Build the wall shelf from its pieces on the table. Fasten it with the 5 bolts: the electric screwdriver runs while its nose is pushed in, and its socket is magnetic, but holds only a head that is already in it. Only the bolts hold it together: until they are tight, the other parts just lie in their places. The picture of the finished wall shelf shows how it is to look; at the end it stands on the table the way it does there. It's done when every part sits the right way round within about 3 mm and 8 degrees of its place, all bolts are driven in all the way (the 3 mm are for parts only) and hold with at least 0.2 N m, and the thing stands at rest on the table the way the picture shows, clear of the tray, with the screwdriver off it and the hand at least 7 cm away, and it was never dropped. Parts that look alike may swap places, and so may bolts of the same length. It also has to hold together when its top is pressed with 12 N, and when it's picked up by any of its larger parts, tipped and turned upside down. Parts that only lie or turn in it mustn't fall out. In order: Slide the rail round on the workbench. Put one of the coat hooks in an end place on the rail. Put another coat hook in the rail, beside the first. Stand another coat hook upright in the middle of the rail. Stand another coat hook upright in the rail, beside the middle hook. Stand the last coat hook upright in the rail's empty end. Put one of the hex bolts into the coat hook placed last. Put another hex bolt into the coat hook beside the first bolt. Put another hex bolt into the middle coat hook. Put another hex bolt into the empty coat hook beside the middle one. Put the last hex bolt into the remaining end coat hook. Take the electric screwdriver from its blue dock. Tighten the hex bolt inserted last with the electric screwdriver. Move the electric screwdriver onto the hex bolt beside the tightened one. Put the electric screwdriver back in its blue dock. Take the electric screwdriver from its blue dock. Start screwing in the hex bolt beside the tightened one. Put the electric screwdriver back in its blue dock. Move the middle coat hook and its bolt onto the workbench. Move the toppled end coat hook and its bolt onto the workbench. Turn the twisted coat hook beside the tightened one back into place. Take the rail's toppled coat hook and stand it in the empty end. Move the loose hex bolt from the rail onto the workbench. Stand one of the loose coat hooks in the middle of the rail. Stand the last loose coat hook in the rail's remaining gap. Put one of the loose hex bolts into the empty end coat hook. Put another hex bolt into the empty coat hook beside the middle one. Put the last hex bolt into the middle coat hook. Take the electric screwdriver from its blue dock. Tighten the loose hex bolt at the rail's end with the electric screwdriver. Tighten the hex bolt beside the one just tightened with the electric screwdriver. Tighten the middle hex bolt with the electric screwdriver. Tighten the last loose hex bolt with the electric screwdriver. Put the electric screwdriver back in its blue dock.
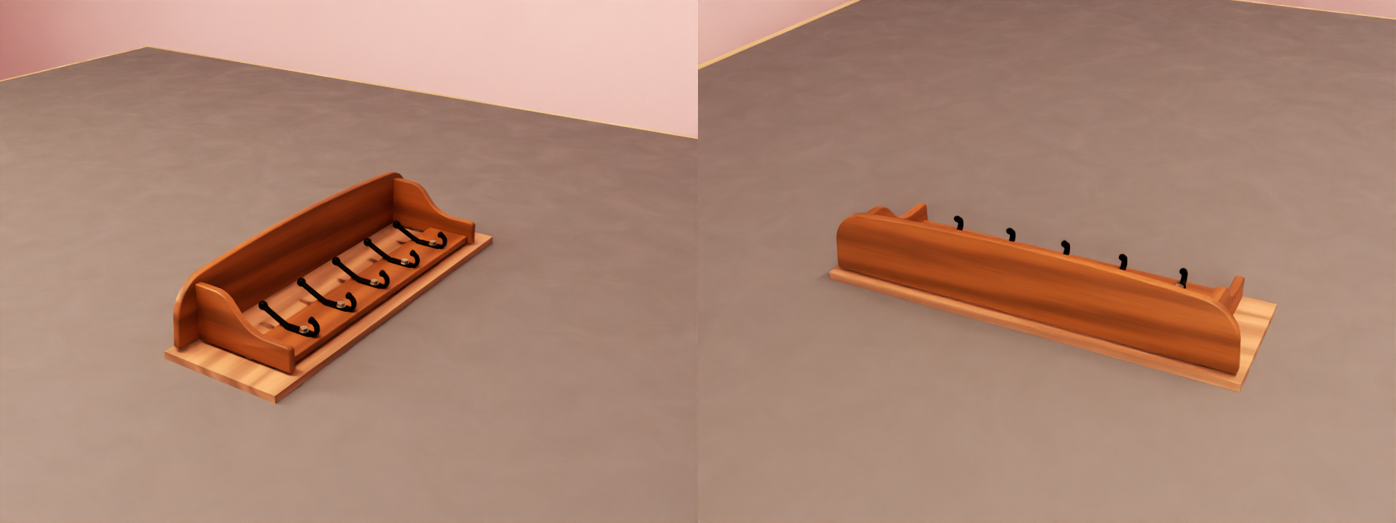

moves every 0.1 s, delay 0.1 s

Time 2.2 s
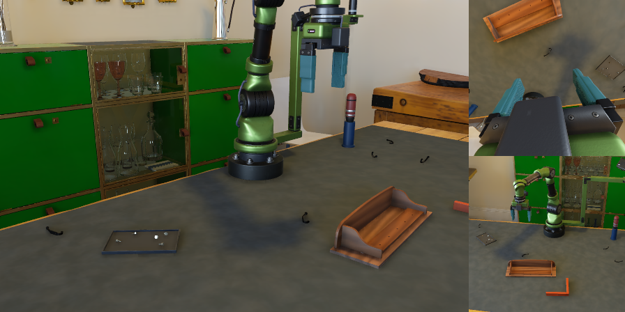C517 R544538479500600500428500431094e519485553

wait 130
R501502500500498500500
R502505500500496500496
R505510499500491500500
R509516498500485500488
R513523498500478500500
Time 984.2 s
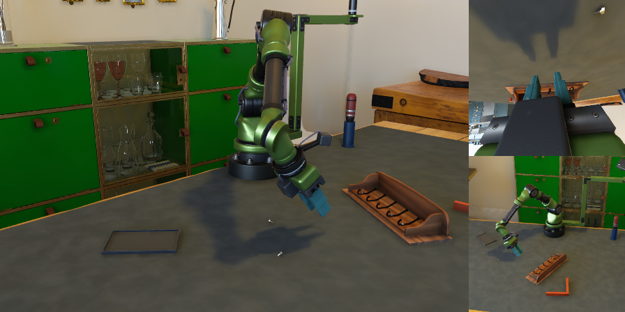C517 R543603470547583529448500585028e521506515

R469506464491493514500
R469506465490493514503
R470505465490493513500
R470505464489493513495
R470505465489493513500
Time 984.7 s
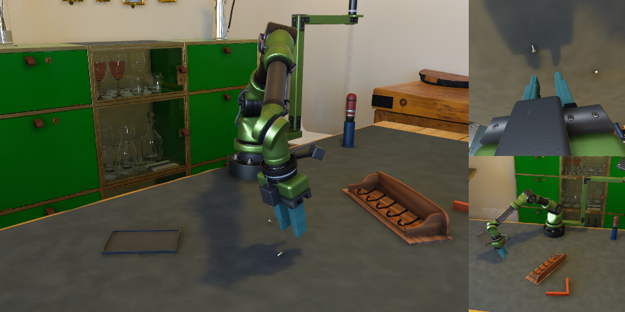C517 R528605452523595519437500578031e523514509

R474506470490494511500
R478506475491495509500
R483505480493496507500
R488505486495497505500
R493504492497498503500
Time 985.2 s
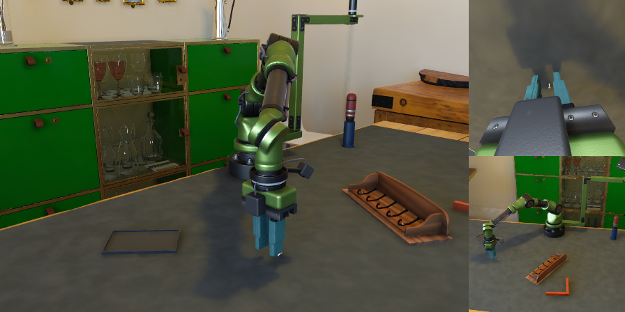C517 R514608435502600502429500570026e524520505

R496502496
hold
R500501500
hold
hold
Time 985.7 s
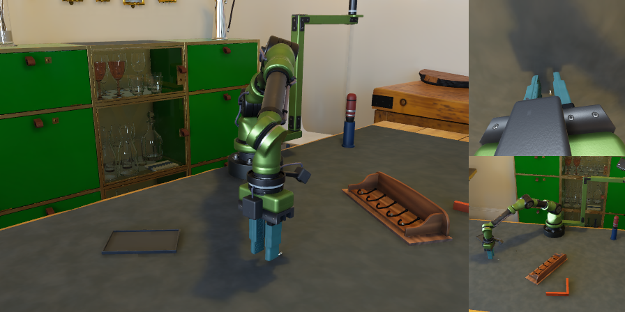C517 R513609434500600501428500569026e523522504

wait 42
R500500500500500500493
R502500502
R505500505500501500487
R510500509500503500500
R514502513500504500500
R516502515500504500500
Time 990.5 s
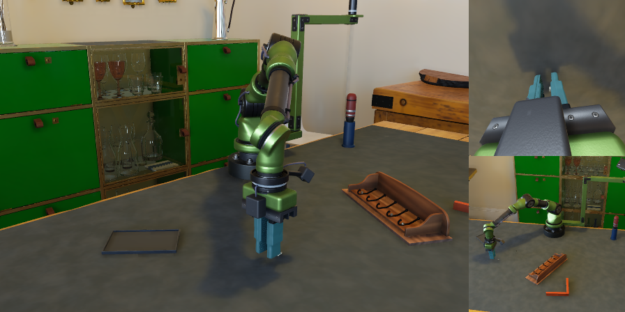C517 R515609436500600501430500571013e525520506

R515503516500504500500
R514503514500503500500
R511504510500502500500
R506505505500502500500
R502506502
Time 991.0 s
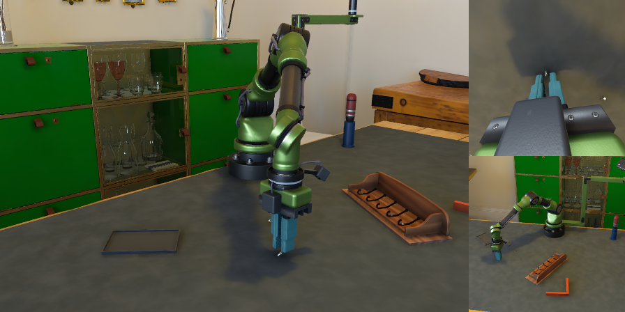C517 R523611444500600500434500575013e530515511

R500505501
R500504500
R500503500
R500502500
hold
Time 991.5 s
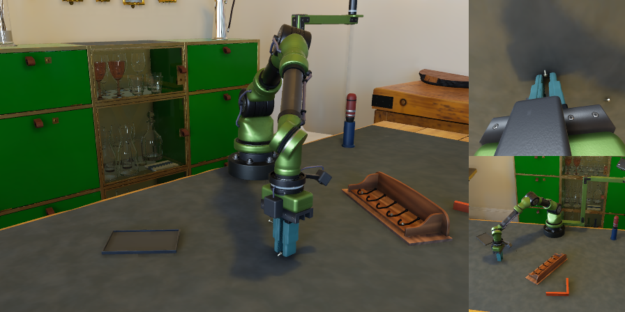C517 R524613444500600500435500576013e531515510

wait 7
R500500500500500500493
hold
hold
hold
hold
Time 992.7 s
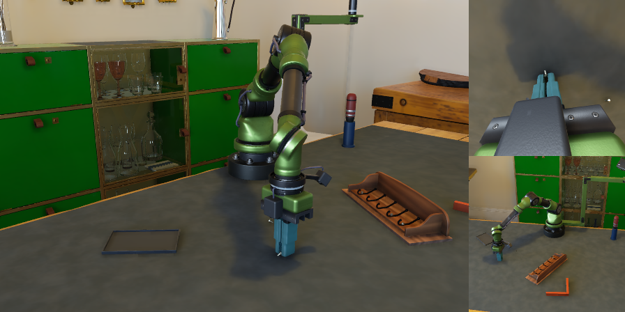C517 R524614444500600500435500576007e531516510

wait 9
R500498500
R500495500
R502492502501500499500
R505490504502501498500
R510489509504502496500
R515488514505503493500
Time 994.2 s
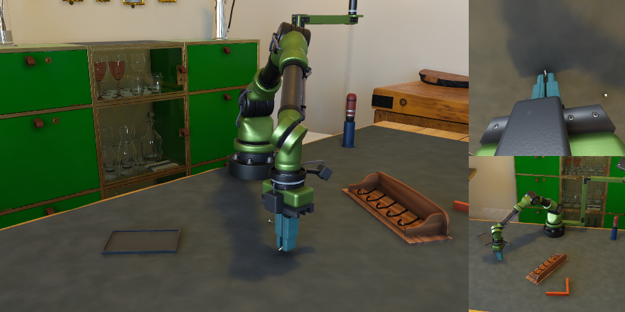C517 R524610445502600502436500577007e530514511

R521489520507505490500
R526491525509506487500
R530494529511506485500
R533495532511507483500
R534495533511508482500
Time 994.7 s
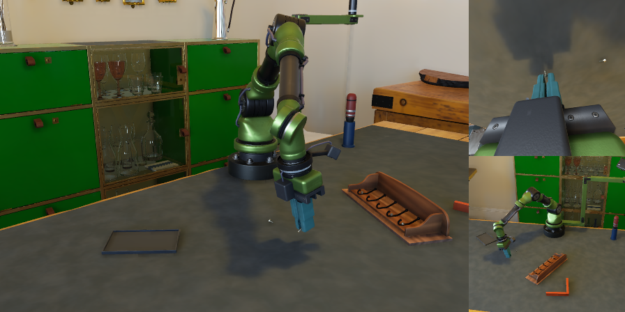C517 R537605457523596516443500582007e528509514

R533495533511508482500
R533495533510507482500
R534495533510507481500
R534495533509507481500
R534495533508507481500
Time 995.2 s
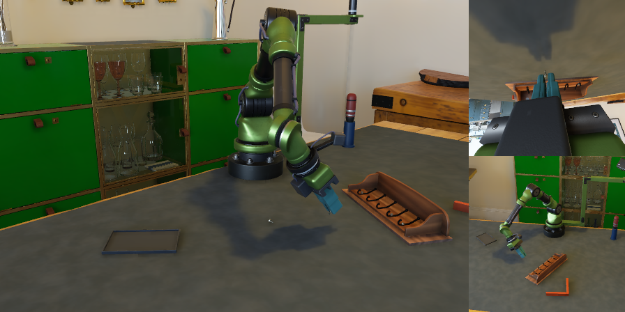C517 R555602476557578528456500590007e523505517

R534495532508508481500
R534496532508507481500
R532497531507507482500
R529498529505507483500
R524501525504505485500
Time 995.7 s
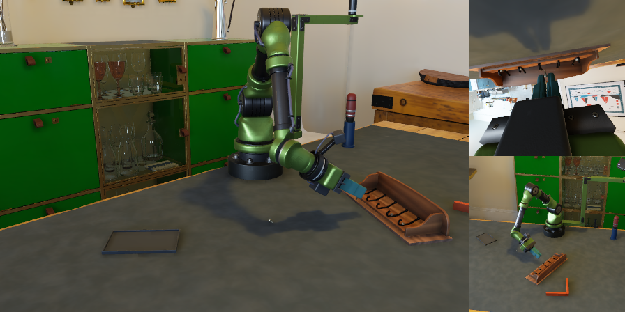C517 R574600494583548527469500595007e520505517

R518503519504504489500
R513504513502503492500
R508505508501502495500
R504505504
R501503501500500499500
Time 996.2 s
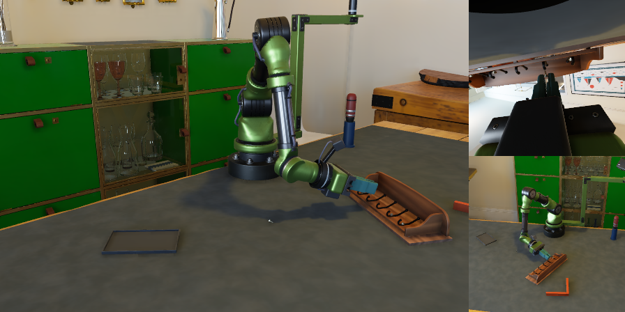C517 R583602504593529523476500597007e519510512

R500502500
hold
hold
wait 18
R501501499
R501503499
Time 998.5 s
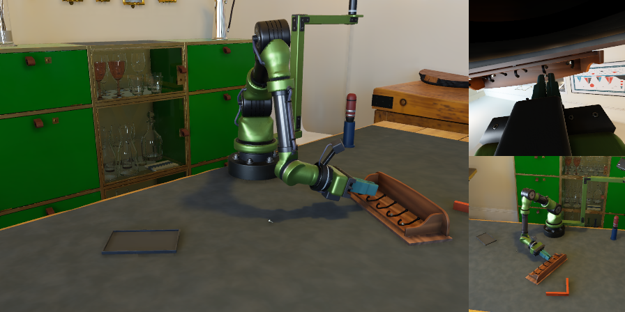C517 R584603504593528523476500597007e519512511

R500504500
R499504500
R500503500
R500502500
hold
